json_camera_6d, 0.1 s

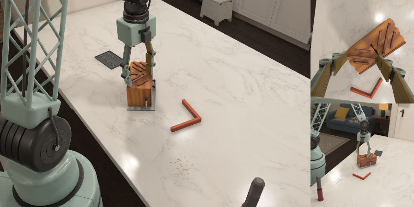R -65 -115 1190, 0 76 66, 73 -45 51, 98. Base. Camera 822, 0 -76 -65
{"arm": {"position": [-0.065, -0.115, 1.190], "rotation": [-0.685, -0.475, 0.553, 0.729, -0.452, 0.515], "gripper": 0.098}, "base": [0.000, 0.000, 0.000]}

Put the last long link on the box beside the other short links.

{"arm": {"position": [-0.065, -0.111, 1.193], "rotation": [-0.685, -0.475, 0.553, 0.729, -0.452, 0.515], "gripper": 0.094}, "base": [0.000, 0.000, 0.000]}
